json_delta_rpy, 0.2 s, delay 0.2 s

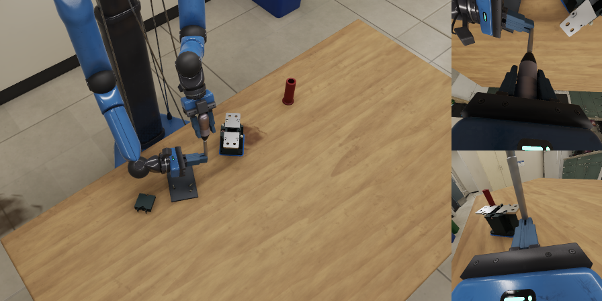R 512 -86 94, 42 90 -12, 91 -42 0, 2. L 525 -80 254, 45 -12 -88, 26 96 0, 39. Base. Camera 1242 -577 1359, -45 37 -81, 64 77 -1

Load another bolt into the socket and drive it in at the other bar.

{"right": {"grip": 0.00}, "left": {"position": {"x": 0.3, "y": -0.3, "z": 0.8}, "grip": 0.01}}
